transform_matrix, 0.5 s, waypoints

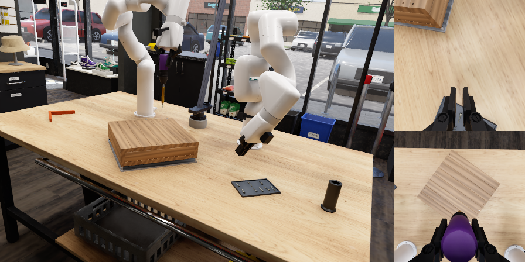R 340 7 376, 37 3 -93, 3 -100 -2, 36. L 379 411 111, 6 -46 -88, -92 32 -23, 10. Camera 1324 738 522, -82 -46 -34, -51 85 9
right matrix: 0.927 0.029 0.374 0.340 0.020 -0.999 0.028 0.007 0.374 -0.019 -0.927 0.376; gripper: 0.036
left matrix: -0.386 -0.920 0.062 0.379 -0.829 0.316 -0.462 0.411 0.405 -0.230 -0.885 0.111; gripper: 0.010

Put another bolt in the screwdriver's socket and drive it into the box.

right matrix: 0.919 -0.127 0.374 0.356 -0.122 -0.992 -0.038 -0.083 0.376 -0.011 -0.926 0.339; gripper: 0.001
left matrix: -0.557 -0.830 0.039 0.421 -0.830 0.557 -0.002 0.471 -0.020 -0.034 -0.999 0.086; gripper: 0.008
